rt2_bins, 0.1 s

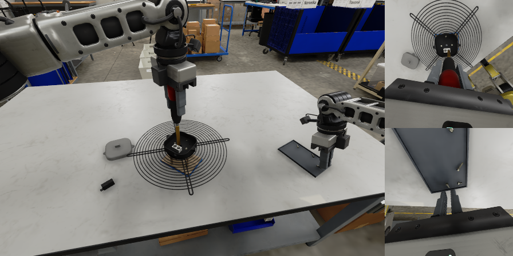R 476 -443 794, -30 -18 -94, 53 -85 -1, 11. L 497 43 1003, 1 -1 -100, -77 -64 0, 35. Base. Head 0 40. Camera 125 0 1242, 77 0 -64, 0 -100 0

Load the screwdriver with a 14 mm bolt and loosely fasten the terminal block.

0 128 128 128 128 128 128 230 128 128 126 128 128 128 198 128 128 128 128 128
